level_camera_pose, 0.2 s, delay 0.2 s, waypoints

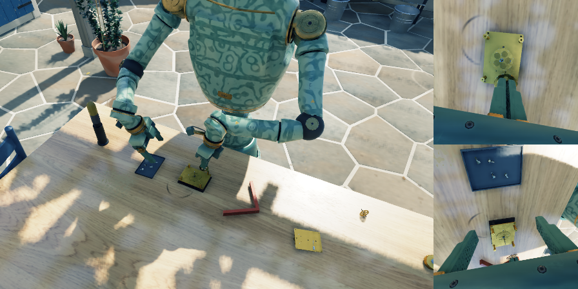R -200 851 782, 38 92 7, 18 -15 97, 90. L -18 885 741, -21 98 0, 51 11 85, 2. Base. Camera 983, 2 72 69, 100 -3 0
R450713445538592507518485597090 L495721435479598500551511585002 B500500500

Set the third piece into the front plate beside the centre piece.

R450713445538592506519486597090 L493728435479598500551511585000
